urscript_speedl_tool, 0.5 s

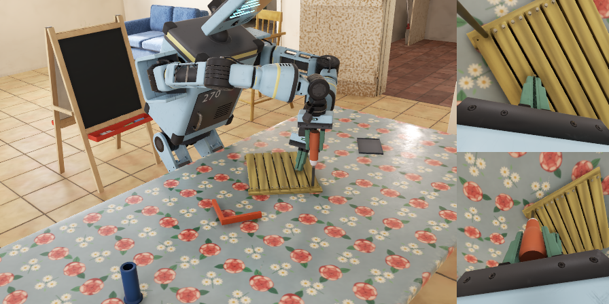R 265 640 1380, 1 100 1, -97 0 26, 34. L 234 780 1497, -27 91 -32, -76 0 65, 3. Base. Camera 810, -2 43 90, 100 4 0

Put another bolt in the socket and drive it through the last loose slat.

speedl(in_tool([-0.001, 0.000, 0.001, 0.00, 0.00, 0.00]), a=5) # right
rq_move(255) # right
speedl(in_tool([0.000, 0.000, 0.000, 0.00, 0.00, 0.00]), a=5) # left
rq_move(242) # left
set_base([0.000, 0.000, 0.000])
